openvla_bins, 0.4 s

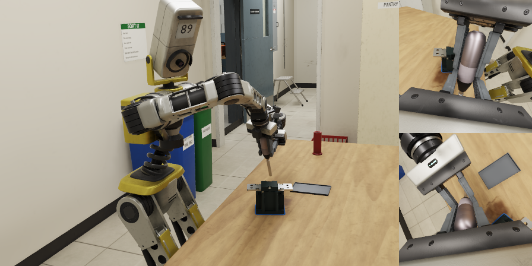R 259 54 1651, 24 76 60, 74 26 -62, 35. L 264 77 1665, -36 63 -68, -90 -6 42, 34. Base. Camera 667, -6 -97 -25

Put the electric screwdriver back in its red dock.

128 129 129 128 128 128 139 128 128 128 128 128 128 50 128 128 128
